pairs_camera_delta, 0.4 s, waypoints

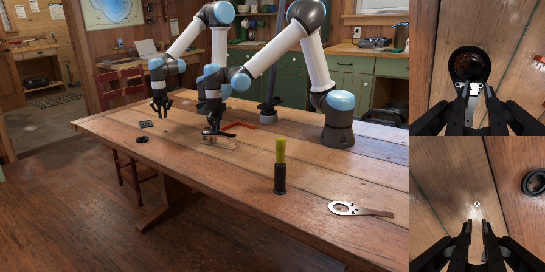R -228 -120 1752, 8 92 38, -91 22 -36, 18. L 56 -46 1546, 8 92 39, 47 -38 79, 27. Camera 641, -8 -92 -38

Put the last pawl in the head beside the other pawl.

R: position x=+0 y=+6 z=+2 | L: position x=-1 y=-6 z=-3
